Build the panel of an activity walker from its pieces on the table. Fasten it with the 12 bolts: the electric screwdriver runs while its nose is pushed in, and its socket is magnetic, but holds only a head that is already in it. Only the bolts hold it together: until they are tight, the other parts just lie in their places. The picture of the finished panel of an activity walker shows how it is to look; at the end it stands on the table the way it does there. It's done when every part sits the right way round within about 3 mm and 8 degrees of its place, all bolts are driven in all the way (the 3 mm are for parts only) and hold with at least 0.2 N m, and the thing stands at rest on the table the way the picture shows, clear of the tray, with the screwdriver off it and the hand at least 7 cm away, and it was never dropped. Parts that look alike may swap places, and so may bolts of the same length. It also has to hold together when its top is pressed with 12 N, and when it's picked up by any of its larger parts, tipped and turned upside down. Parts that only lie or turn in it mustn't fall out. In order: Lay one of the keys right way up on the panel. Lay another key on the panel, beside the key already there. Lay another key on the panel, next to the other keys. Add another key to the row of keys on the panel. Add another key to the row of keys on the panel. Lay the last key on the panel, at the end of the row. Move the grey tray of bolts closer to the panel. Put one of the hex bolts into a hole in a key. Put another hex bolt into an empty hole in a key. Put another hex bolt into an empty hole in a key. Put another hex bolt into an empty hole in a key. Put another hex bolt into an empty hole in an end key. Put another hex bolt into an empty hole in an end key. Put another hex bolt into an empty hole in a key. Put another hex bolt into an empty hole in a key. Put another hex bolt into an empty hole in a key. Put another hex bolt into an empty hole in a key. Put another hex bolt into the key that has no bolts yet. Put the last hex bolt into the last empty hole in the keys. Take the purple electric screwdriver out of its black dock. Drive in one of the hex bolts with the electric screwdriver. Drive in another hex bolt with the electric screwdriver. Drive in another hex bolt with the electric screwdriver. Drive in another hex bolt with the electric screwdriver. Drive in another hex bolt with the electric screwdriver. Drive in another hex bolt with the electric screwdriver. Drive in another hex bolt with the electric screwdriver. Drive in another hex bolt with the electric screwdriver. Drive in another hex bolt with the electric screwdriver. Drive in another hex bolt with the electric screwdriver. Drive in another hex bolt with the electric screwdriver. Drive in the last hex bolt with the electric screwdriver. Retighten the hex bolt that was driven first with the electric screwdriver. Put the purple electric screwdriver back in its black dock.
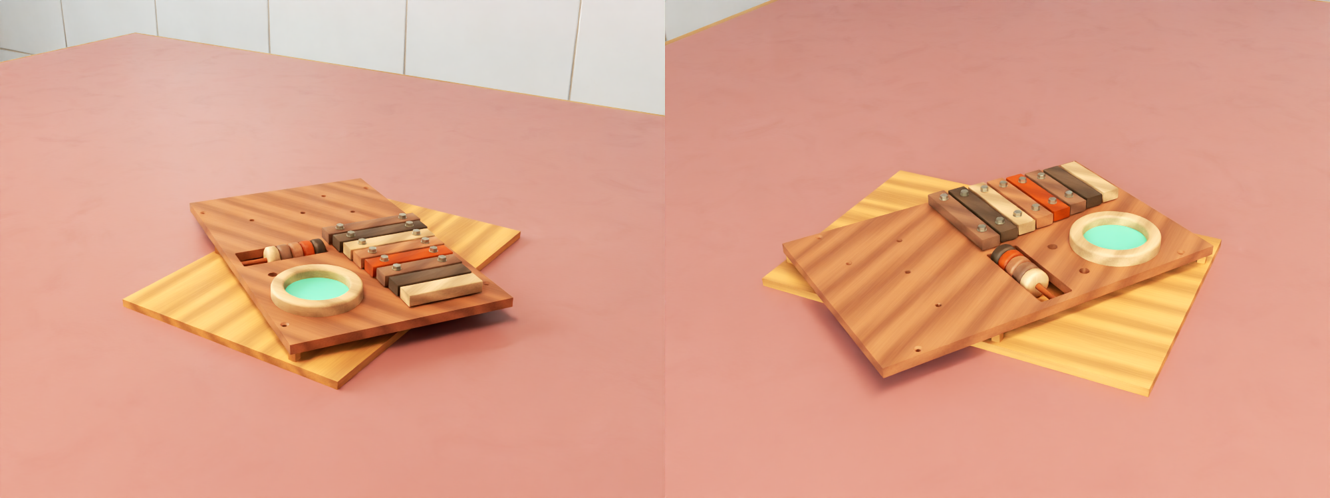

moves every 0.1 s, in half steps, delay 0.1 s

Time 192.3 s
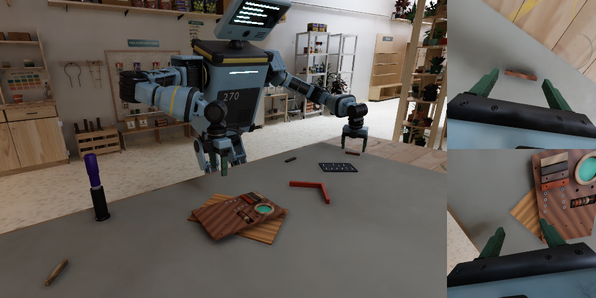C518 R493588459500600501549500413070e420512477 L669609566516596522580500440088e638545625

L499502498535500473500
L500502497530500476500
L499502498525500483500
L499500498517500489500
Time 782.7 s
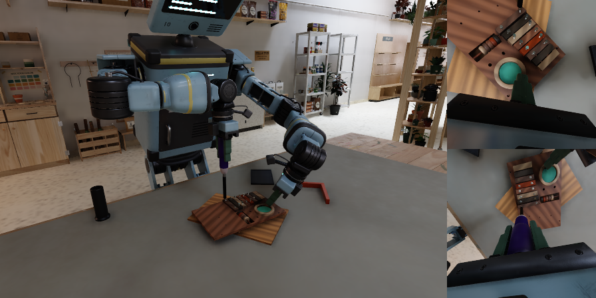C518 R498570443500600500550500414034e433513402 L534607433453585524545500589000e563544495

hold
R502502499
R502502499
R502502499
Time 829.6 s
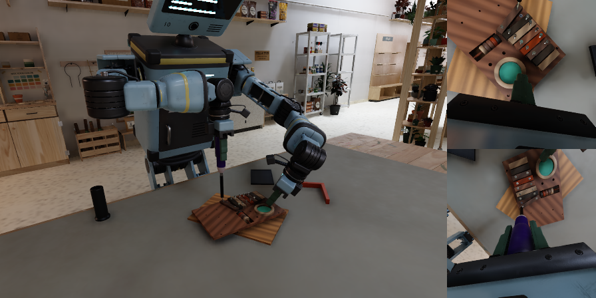C518 R495569443500600500539500408034e431512401 L534607433453585524545500589000e563544496

hold
hold
hold
hold
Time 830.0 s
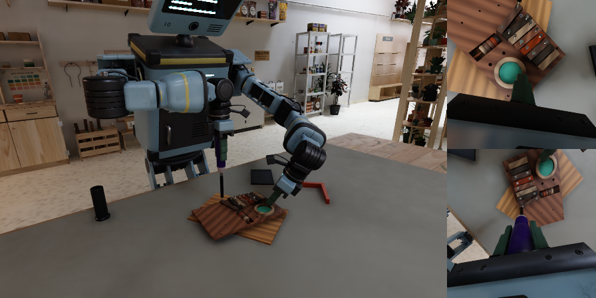C518 R495569443500600500539500408034e431512401 L534607433453585524545500589000e563544496

hold
hold
hold
hold
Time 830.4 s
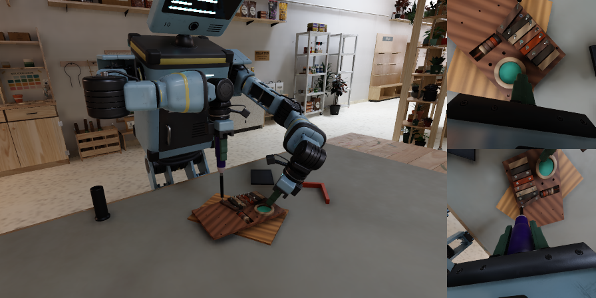C518 R495569443500600500539500408034e431512401 L534607433453585524545500589000e563544496

hold
hold
hold
hold
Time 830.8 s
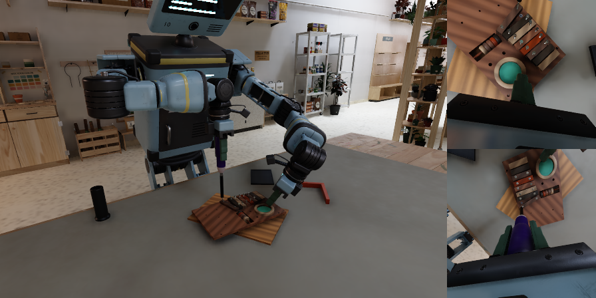C518 R495569443500600500539500408034e431512401 L534607433453585524545500589000e563544496

hold
hold
hold
hold
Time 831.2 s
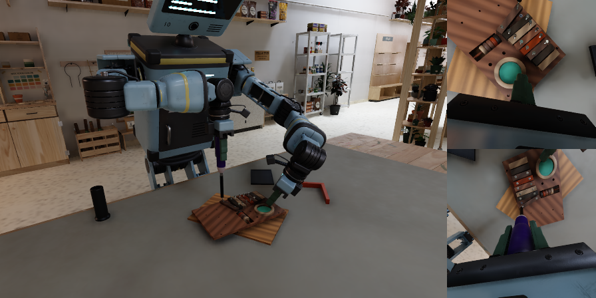C518 R495569443500600500539500408034e431512401 L534607433453585524545500589000e563544496

hold
hold
hold
hold
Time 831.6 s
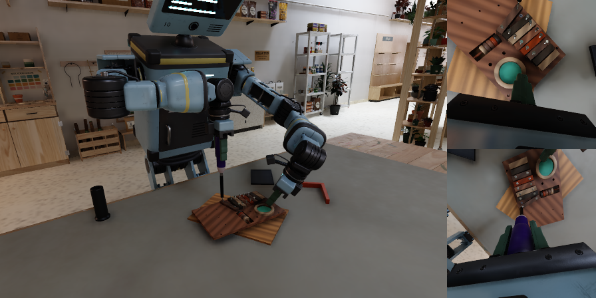C518 R495569443500600500539500408034e431512401 L534607433453585524545500589000e563544496

hold
hold
hold
hold
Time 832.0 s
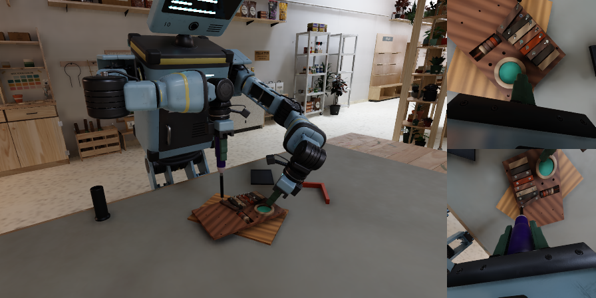C518 R495569443500600500539500408034e431512401 L534607433453585524545500589000e563544496

hold
hold
hold
hold
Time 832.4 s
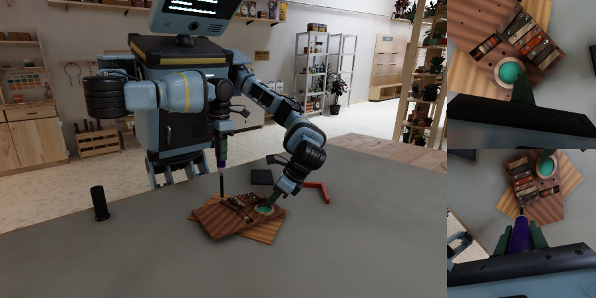C518 R495569443500600500539500408034e431512401 L534607433453585524545500589000e563544496

hold
hold
hold
hold
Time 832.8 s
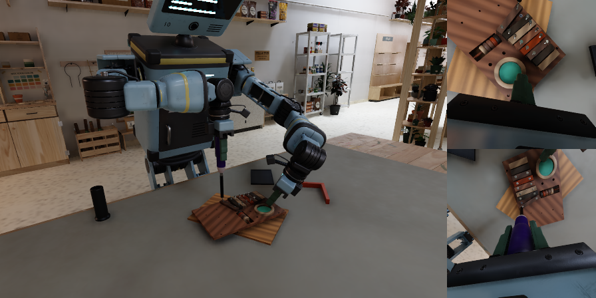C518 R495569443500600500539500408034e431512401 L534607433453585524545500589000e563544496

hold
hold
hold
hold
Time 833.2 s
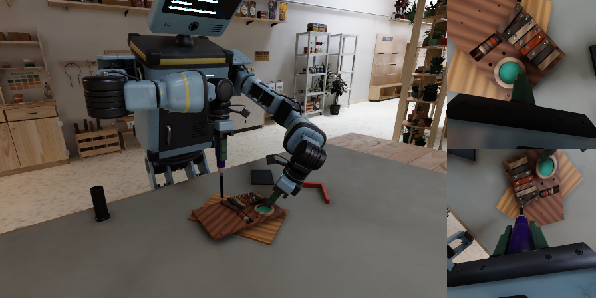C518 R495569443500600500539500408034e431512401 L534607433453585524545500589000e563544496

hold
hold
hold
hold
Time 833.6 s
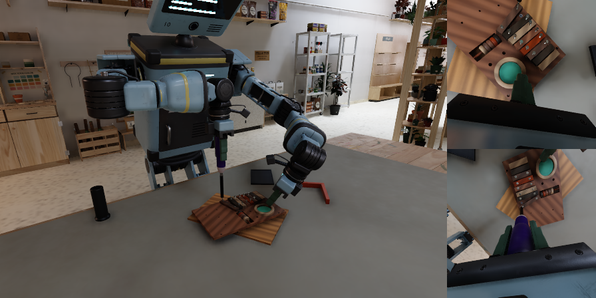C518 R495569443500600500539500408034e431512401 L534607433453585524545500589000e563544496

hold
hold
hold
hold
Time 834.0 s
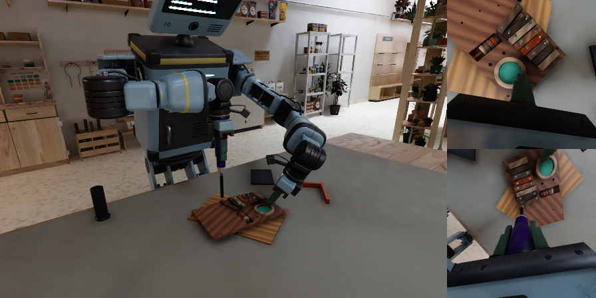C518 R495569443500600500539500408034e431512401 L534607433453585524545500589000e563544496

hold
hold
hold
hold
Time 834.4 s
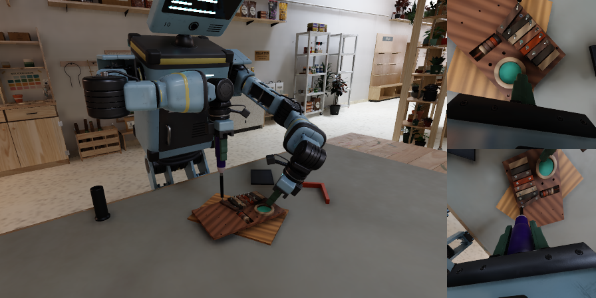C518 R495569443500600500539500408034e431512401 L534607433453585524545500589000e563544496

hold
hold
hold
hold
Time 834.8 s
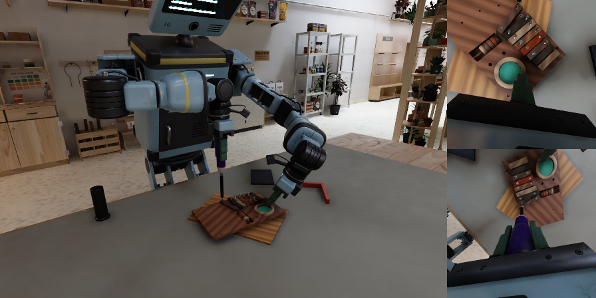C518 R495569443500600500539500408034e431512401 L534607433453585524545500589000e563544496

hold
hold
hold
hold
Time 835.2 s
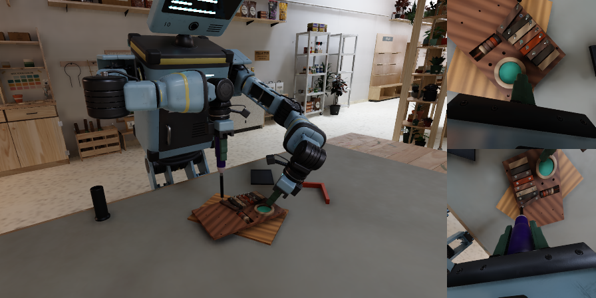C518 R495569443500600500539500408034e431512401 L534607433453585524545500589000e563544496

hold
hold
hold
hold
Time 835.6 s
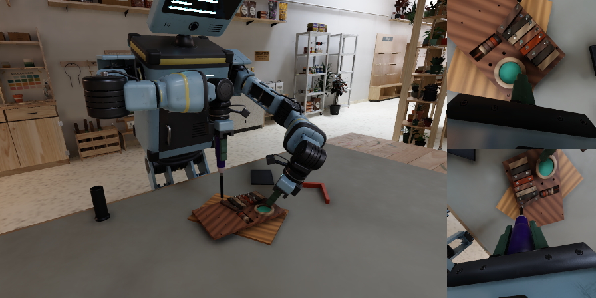C518 R495569443500600500539500408034e431512401 L534607433453585524545500589000e563544496

hold
hold
R502500499
hold
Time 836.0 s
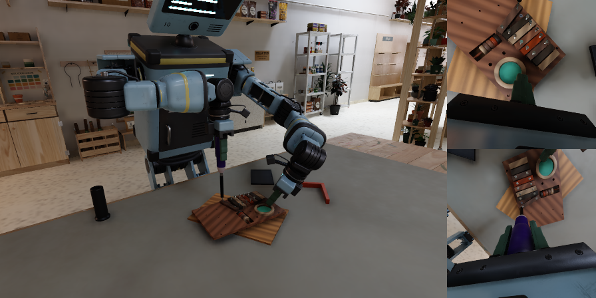C518 R495569443500600500539500408034e431512401 L534607433453585524545500589000e563544496

hold
hold
hold
hold
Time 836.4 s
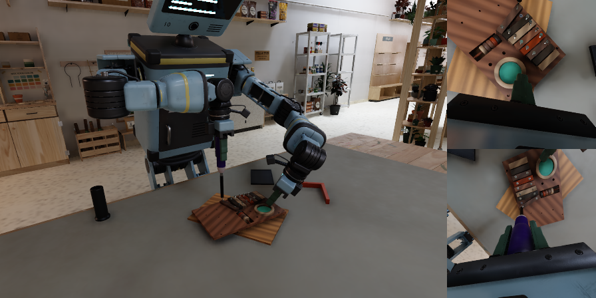C518 R496569443500600500539500408034e431512401 L534607433453585524545500589000e563544496

hold
hold
hold
hold
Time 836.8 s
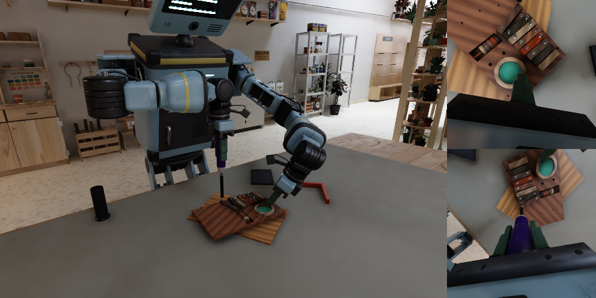C518 R496569443500600500539500408034e431512401 L534607433453585524545500589000e563544496

hold
hold
hold
hold
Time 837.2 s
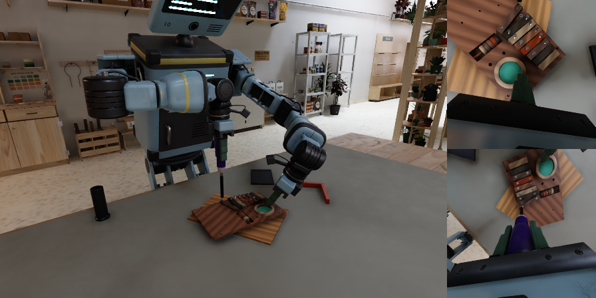C518 R496569443500600500539500408034e431512401 L534607433453585524545500589000e563544496

hold
hold
hold
hold
